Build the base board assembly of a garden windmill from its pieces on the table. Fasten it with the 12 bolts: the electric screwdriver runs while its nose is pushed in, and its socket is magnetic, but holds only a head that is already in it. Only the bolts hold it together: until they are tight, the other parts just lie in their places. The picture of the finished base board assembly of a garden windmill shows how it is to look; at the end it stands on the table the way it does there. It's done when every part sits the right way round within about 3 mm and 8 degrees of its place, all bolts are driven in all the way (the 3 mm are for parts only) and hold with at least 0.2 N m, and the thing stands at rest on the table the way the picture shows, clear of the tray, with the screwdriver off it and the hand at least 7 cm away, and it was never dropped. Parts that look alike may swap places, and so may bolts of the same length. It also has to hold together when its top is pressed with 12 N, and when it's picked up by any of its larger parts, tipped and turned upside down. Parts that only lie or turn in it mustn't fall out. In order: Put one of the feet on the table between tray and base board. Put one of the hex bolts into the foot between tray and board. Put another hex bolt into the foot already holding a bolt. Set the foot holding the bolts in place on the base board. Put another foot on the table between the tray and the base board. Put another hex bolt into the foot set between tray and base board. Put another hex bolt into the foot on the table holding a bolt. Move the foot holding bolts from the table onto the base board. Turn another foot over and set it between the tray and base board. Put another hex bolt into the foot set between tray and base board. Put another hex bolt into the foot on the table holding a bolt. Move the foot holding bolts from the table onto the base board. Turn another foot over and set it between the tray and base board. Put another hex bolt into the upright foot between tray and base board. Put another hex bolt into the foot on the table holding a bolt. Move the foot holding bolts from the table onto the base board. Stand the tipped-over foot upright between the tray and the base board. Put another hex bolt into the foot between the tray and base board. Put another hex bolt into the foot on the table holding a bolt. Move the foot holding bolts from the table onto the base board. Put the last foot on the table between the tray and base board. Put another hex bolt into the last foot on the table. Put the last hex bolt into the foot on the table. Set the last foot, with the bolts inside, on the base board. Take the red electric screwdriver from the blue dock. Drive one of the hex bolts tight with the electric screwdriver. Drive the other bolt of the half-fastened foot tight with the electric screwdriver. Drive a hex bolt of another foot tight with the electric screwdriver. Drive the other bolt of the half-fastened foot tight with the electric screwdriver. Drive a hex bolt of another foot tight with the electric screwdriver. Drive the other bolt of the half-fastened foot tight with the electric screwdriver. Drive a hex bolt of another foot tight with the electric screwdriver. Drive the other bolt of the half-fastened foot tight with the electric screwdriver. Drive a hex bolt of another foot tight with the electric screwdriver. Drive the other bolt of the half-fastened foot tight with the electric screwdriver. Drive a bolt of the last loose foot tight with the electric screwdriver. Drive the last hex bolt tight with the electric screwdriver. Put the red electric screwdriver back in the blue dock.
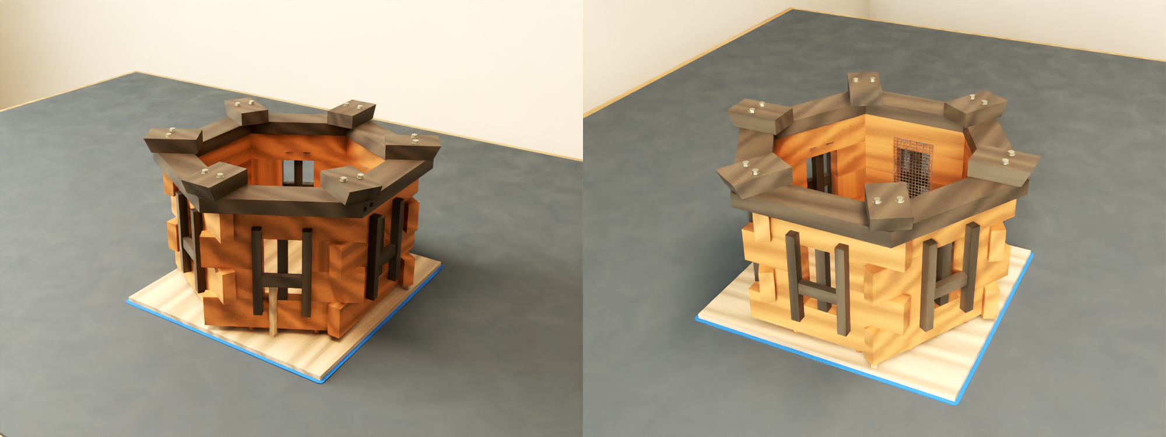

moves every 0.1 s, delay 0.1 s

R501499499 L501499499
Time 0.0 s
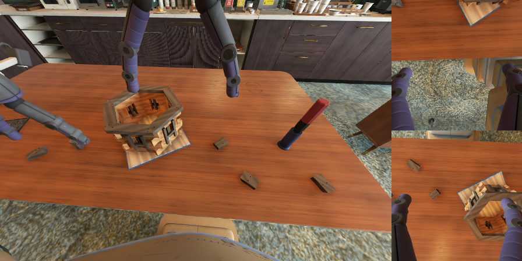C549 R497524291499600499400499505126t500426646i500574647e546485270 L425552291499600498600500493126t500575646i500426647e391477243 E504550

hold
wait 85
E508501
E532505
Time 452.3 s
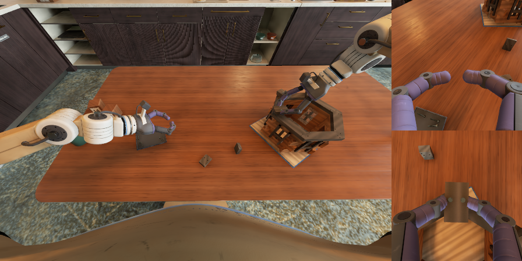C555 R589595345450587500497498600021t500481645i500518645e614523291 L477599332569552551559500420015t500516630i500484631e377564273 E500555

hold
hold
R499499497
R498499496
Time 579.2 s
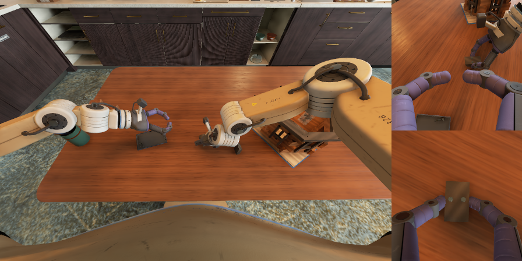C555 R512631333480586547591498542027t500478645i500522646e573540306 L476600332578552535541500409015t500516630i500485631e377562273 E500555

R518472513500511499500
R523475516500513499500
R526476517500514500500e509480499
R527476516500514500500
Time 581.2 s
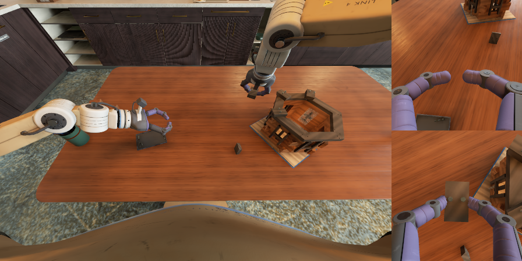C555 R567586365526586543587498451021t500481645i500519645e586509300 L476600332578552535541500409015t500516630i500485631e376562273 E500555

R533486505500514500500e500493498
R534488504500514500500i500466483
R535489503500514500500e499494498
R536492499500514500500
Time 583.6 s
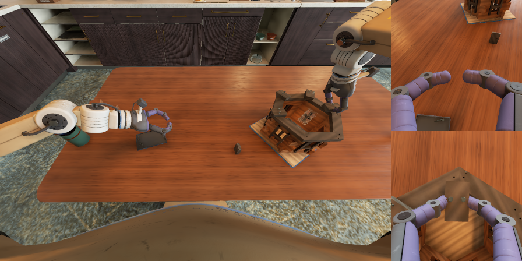C555 R642593347551586500504498400021t500481644i500519645e606519295 L476600332578552535541500409015t500516630i500485631e376562273 E500555

hold
hold
hold
hold
hold
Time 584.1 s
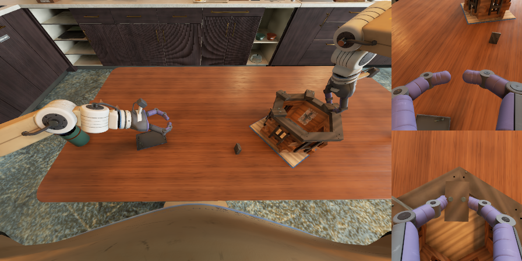C555 R642593347551586501504498400021t500481644i500519645e606518295 L476600332578552535541500409015t500516630i500485631e376562273 E500555

hold
hold
hold
hold
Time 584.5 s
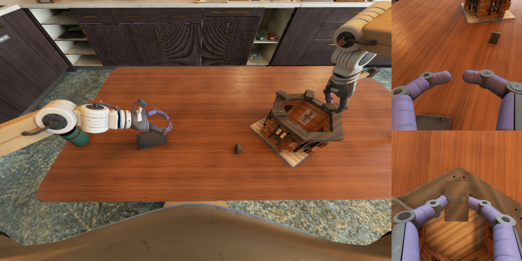C555 R642593347551586501504498400021t500481644i500519645e606518295 L476600332578552535541500409015t500516630i500485631e376562273 E500555

hold
hold
hold
hold
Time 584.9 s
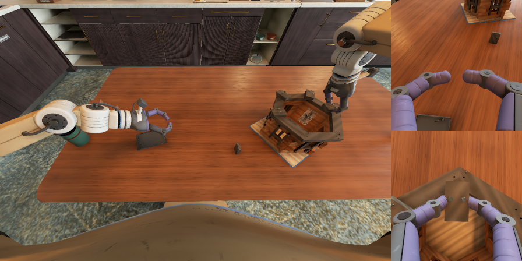C555 R642593347551586501504498400021t500481644i500519645e606518295 L476600332578552535541500409015t500516630i500485631e376562273 E500555

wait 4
R503499498
R508499498500500501500
R516500498499501501500
R522501499499501501500
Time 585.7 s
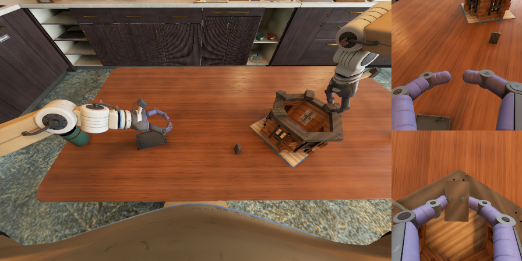C555 R645593347550587500504498400021t500481644i500519645e606519295 L476600332578552535541500409015t500516630i500485631e376562273 E500555

R521502498
R517503497500500501500
R510505497
R504506498
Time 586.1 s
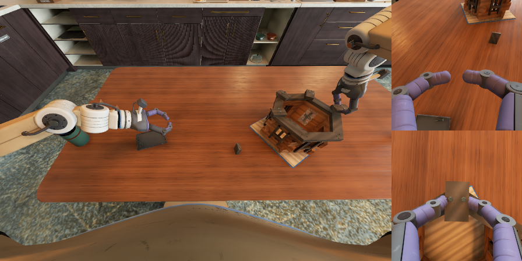C555 R653595346549587499503497400021t500481644i500519645e606523296 L476600332578552535541500409015t500516630i500485631e376562273 E500555

R500503498
hold
hold
R499499498
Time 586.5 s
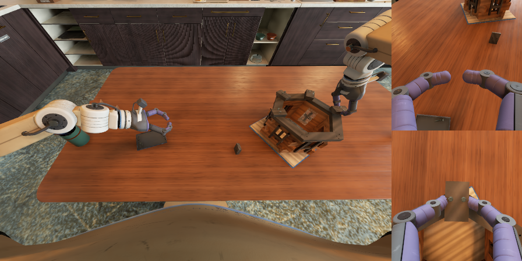C555 R653596347549587499503497400021t500481644i500519645e606524296 L476600332578552535541500409015t500516630i500485631e376562273 E500555

hold
hold
hold
hold
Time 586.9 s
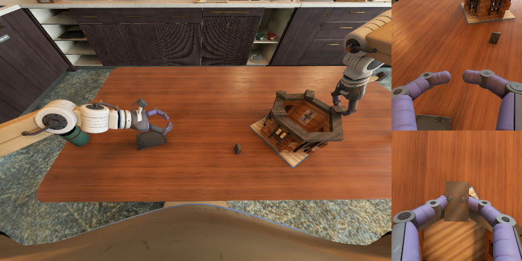C555 R653597347549587499503497400021t500481644i500519645e606524296 L476600332578552535541500409015t500516630i500485631e376562273 E500555

hold
hold
hold
hold
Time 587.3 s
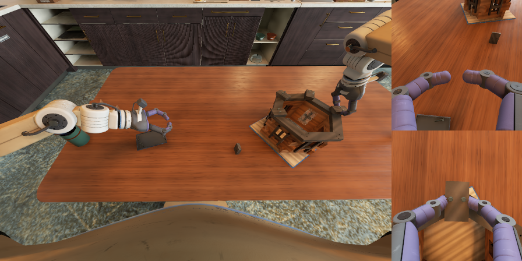C555 R653597347549587499503497400021t500481644i500519645e606524296 L476600332578552535541500409015t500516630i500485631e376562273 E500555

Ri500464481
hold
hold
hold
hold
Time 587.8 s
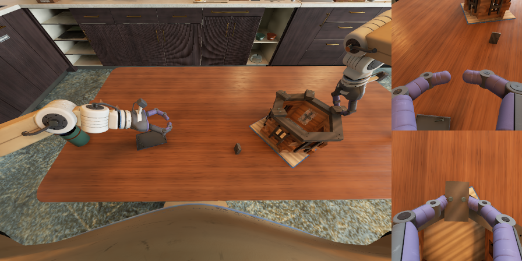C555 R653597347549587499503497400021t500481644i500518645e606524296 L476600332578552535541500409015t500516630i500485631e376562273 E500555

hold
R499499497
hold
R499500497
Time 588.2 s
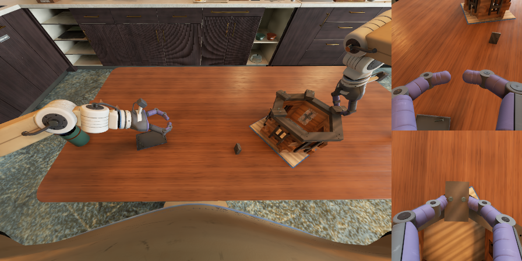C555 R653597346549587499503497400021t500481644i500518645e606524296 L476600332578552535541500409015t500516630i500485631e376562273 E500555

R499501497
R499502497t500523490
R499501497
R499501497
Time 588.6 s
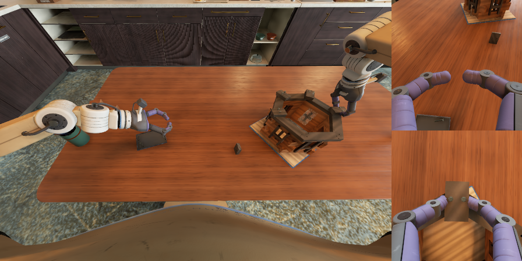C555 R653598346549587499503497400021t500481645i500518645e607524296 L476600332578552535541500409015t500516630i500485631e376562273 E500555

R500501498
R500501498
hold
R499500497
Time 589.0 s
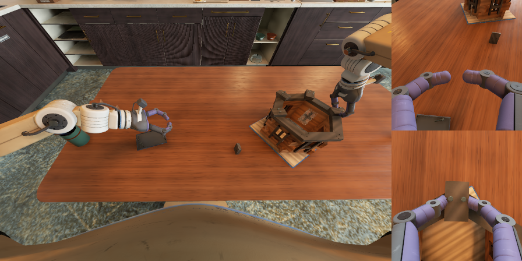C555 R653599346549587499503497400021t500481645i500518646e607525296 L476600332578552535541500409015t500516630i500485631e376562273 E500555

hold
hold
hold
hold
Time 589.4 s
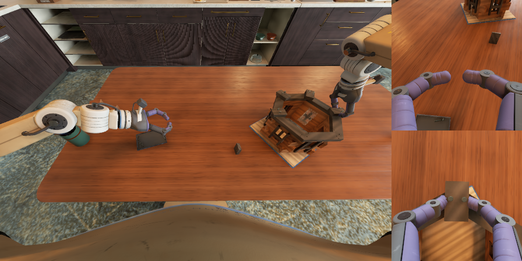C555 R653599346549587499503497400021t500481645i500518646e607525296 L476600332578552535541500409015t500516630i500485631e376562273 E500555

hold
hold
hold
hold
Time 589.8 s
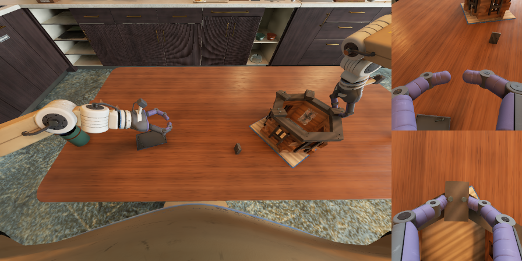C555 R653599346549587499503497400021t500481645i500518646e607525296 L476600332578552535541500409015t500516630i500485631e376562273 E500555

Rt500521490i500468483
Rt500510496i500484494
R499498498t500499500i500501500
Rt500498500i500502500
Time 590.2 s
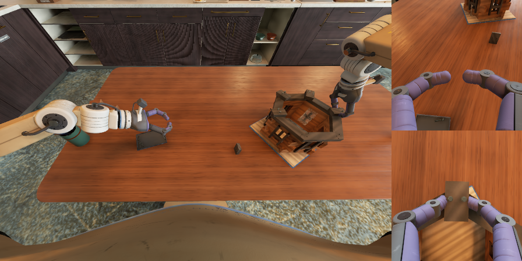C555 R653599346549587499503497400022t500480645i500518646e607525296 L476600332578552535541500409015t500516630i500485631e376562273 E500555

Rt500496500i500504500
Rt500492500i500509500
Rt500492501i500509501
Rt500495501i500506501
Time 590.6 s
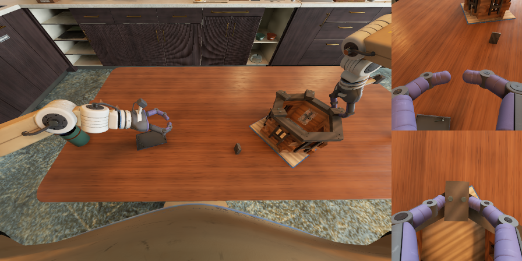C555 R653599346549587499503497400035t500473645i500525646e607524296 L476600332578552535541500409015t500516630i500485631e376562273 E500555

hold
hold
hold
hold
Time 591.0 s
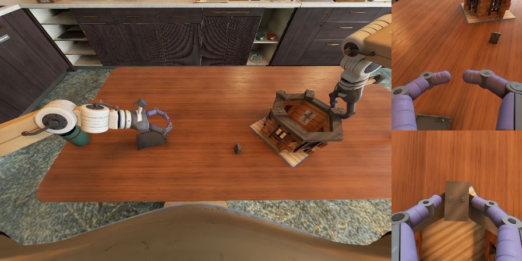C555 R653599346549587499503497400043t500470646i500529647e607524296 L476600332578552535541500409015t500516630i500485631e376562273 E500555

hold
hold
hold
hold
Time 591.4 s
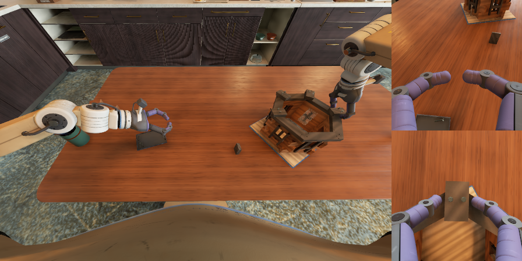C555 R653599346549587499503497400043t500470646i500529647e607524296 L476600332578552535541500409015t500516630i500485631e376562273 E500555

hold
hold
hold
hold
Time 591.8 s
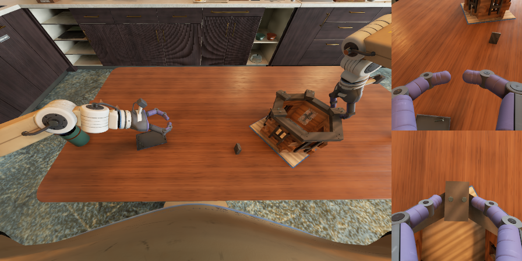C555 R653599346549587499503497400043t500470646i500529647e607524296 L476600332578552535541500409015t500516630i500485631e376562273 E500555

hold
hold
hold
hold
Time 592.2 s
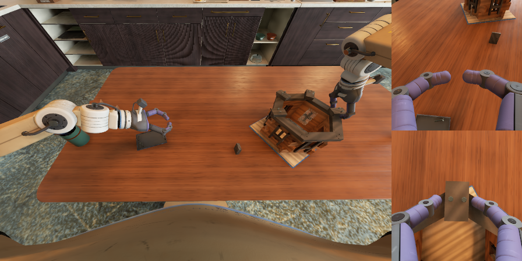C555 R653599346549587499503497400043t500470646i500529647e607524296 L476600332578552535541500409015t500516630i500485631e376562273 E500555

hold
hold
hold
hold
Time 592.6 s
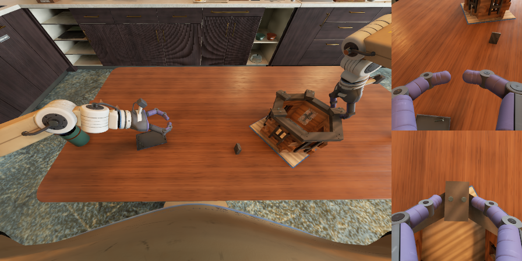C555 R653599346549587499503497400043t500470646i500529647e607524296 L476600332578552535541500409015t500516630i500485631e376562273 E500555

hold
hold
hold
hold
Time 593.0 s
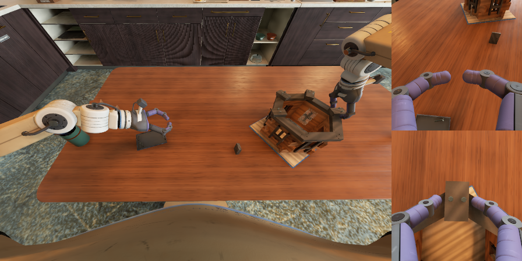C555 R653599346549587499503497400043t500470646i500529647e607524296 L476600332578552535541500409015t500516630i500485631e376562273 E500555

hold
hold
hold
hold
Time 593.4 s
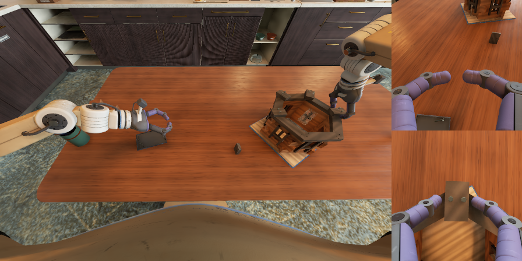C555 R653599346549587499503497400043t500470646i500529647e607524296 L476600332578552535541500409015t500516630i500485631e376562273 E500555

hold
hold
hold
hold
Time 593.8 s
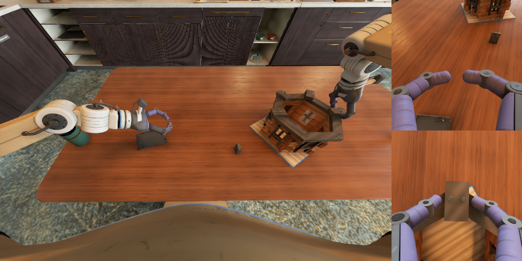C555 R653599346549587499503497400043t500470646i500529647e607524296 L476600332578552535541500409015t500516630i500485631e376562273 E500555

hold
hold
hold
hold
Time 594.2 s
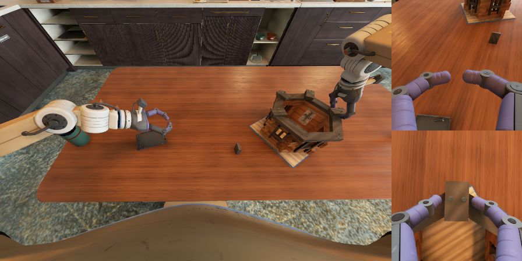C555 R653599346549587499503497400043t500470646i500529647e607524296 L476600332578552535541500409015t500516630i500485631e376562273 E500555

hold
hold
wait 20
R500495498
R500488498
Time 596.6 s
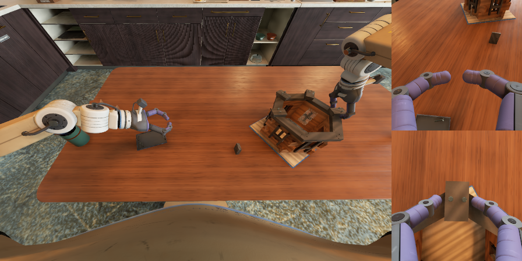C555 R653598346549587499503497400043t500470646i500529647e607524296 L476600332578552535541500409015t500516630i500485631e376562273 E500555

R496479497500498501500
R490469496499494502500
R481467492498487504500
R467475487496478506500
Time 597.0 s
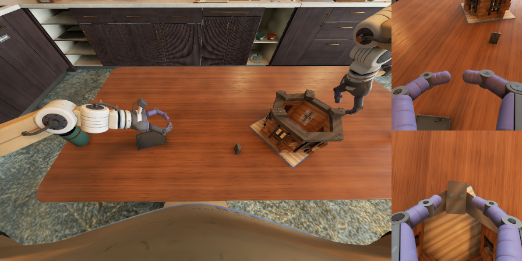C555 R649588346546589502513496401043t500470646i500529647e610516291 L476600332578552535541500409015t500516630i500485631e376562273 E500555

R456485483496470507500e524474470
R452491483496468507500
R452493482496467507500
R452493483498466506500
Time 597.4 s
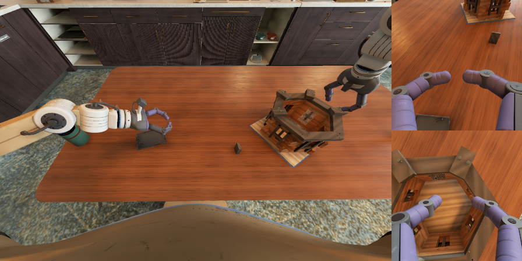C555 R630583340534592516555494417043t500470646i500529647e620506279 L476600332578552535541500409015t500516630i500485631e376562273 E500555

R453494484499467505500
R453494483500466504500
R452493483501466503500
R452493483502466502500
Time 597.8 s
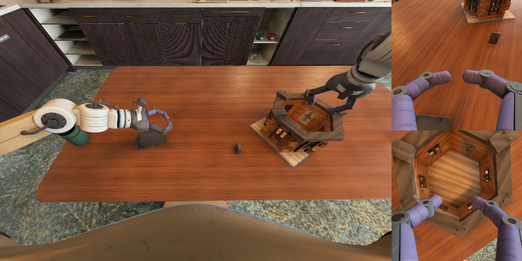C555 R609581335519593530588498452043t500470646i500529647e627506271 L476600332578552535541500409015t500516630i500485631e376562273 E500555

R452494483503467501500
R454495484504468500500e504498493
R461496486504473500500
R471497490504481500500
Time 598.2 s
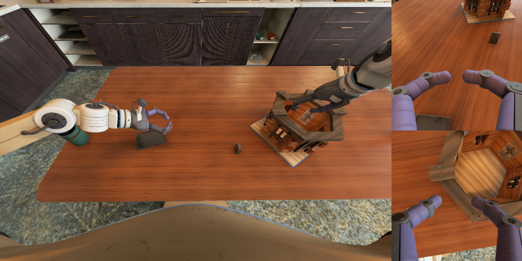C555 R591579329505591541600498493043t500470646i500529647e629505267 L476600332578552535541500409015t500516630i500485631e376562273 E500555

R483498494502489500500
R493499496
R497499498500499501500
R499499499
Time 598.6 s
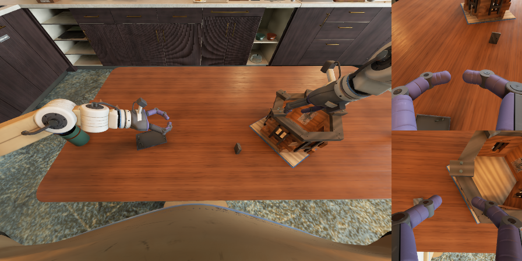C555 R586579328501590543600498503043t500470646i500529647e629505267 L476600332578552535541500409015t500516630i500485631e376562273 E500555

hold
hold
hold
B499497492
B498490477
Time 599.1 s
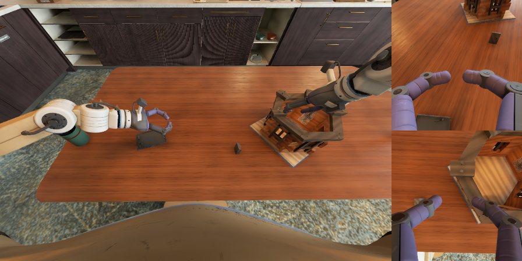C555 R586578328500590543600498503043t500470646i500529647e629506267 L476600332578552535541500409015t500516630i500485631e377562273 E500555

B497483460
L504498499500500501500 B496477444
B495474436
B495473432
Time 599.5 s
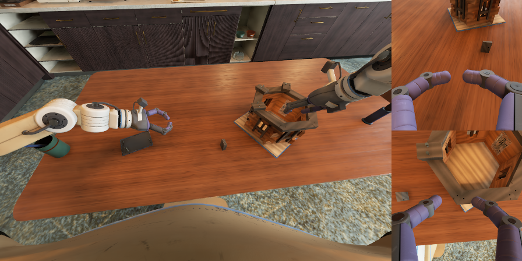C555 R586579328500590543600499503043t500470646i500529647e629506267 L476600332578552535541500409015t500516630i500485631e376562274 E500555

B494473432
B495476442
B497481454
L498499499 B498488470
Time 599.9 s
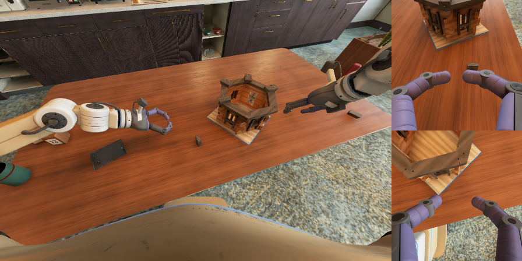C555 R586579328500590543600499503043t500470646i500529647e627506269 L476600332577553535541500409015t500516630i500485631e374562272 E500555

hold
hold
hold
hold
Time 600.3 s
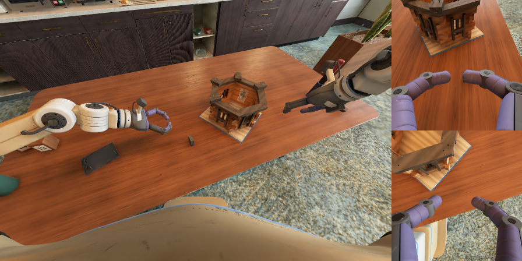C555 R586578328500590543600498503043t500470646i500529647e629505267 L476600332578552535542500409015t500516630i500485631e377562274 E500555

hold
hold
hold
hold
hold
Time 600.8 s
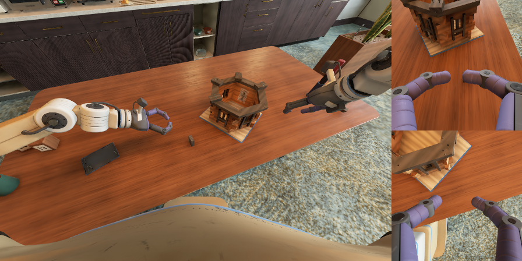C555 R586579328500590543600498503043t500470646i500529647e629506267 L476600332578552535541500409015t500516630i500485631e376562274 E500555

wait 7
L501499499t500502500i500498500
L504503498499500501500
L509509497498500503500t500505500i500495500
L517519496497499507500t500507500i500493500
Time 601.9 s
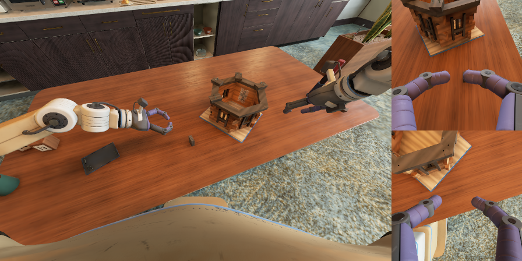C555 R586579328500590543600498503043t500470646i500529647e629506267 L477601332577553535541499409018t500517630i500483631e378563275 E500555

L524528496496499510500t500505500i500495500
L528535496495498512500t500510501i500490500
L529539496495498512500t500504500i500496500
L523538496496498510500t500509501i500491501
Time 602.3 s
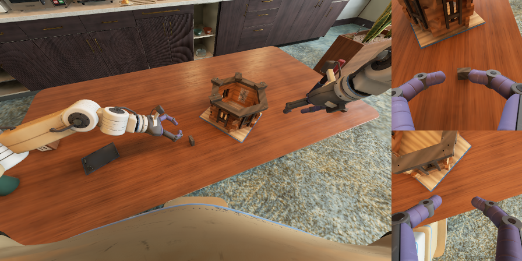C555 R586579328500590543600498503043t500470646i500529647e629505267 L487614331568566532543500410036t500527631i500474631e391568284 E500555

L515534497497499507500
L507526498
L502517498t500501500e506506500
L499508499
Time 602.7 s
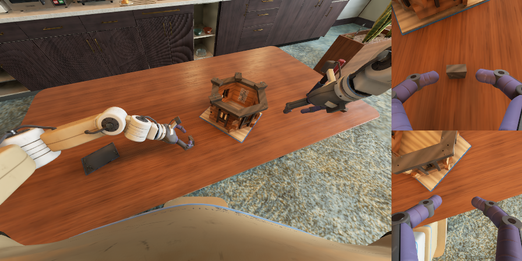C555 R586579328500590543600498503043t500470646i500529647e629506267 L493628330562572530544500410049t500534631i500468632e397573286 E500555

hold
hold
hold
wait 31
L500501499500499500500
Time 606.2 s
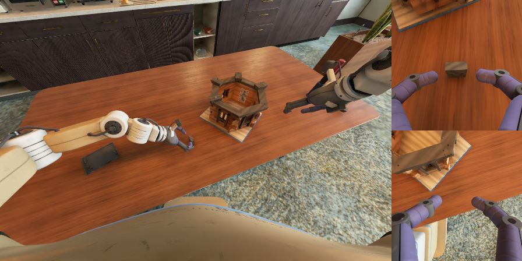C555 R586579328500590543600498503043t500470646i500529647e629505267 L493629330562572530544500410049t500533631i500467632e397573286 E500555

L503505501
L506508502500499500500
L509510504
L509510504
